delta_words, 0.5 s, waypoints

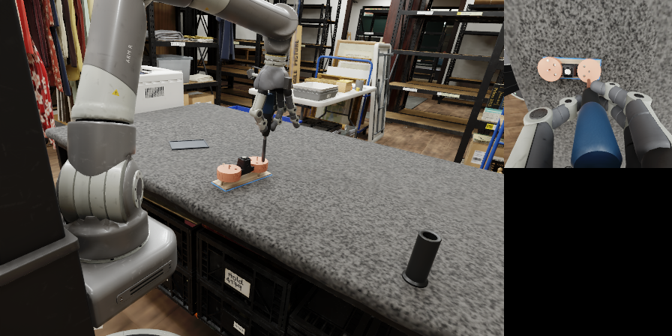R 65 246 908, -2 100 4, 73 -1 68, 18, tips 0 -18 174, 30 13 175, 0 23 178, -30 103 173. Base. Camera 427, 3 40 92, 100 -7 0

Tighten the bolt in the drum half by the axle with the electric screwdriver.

R left 1 down 5 tipaway 0 close 14t500521491i500490495m500472488r500506496 B500500500
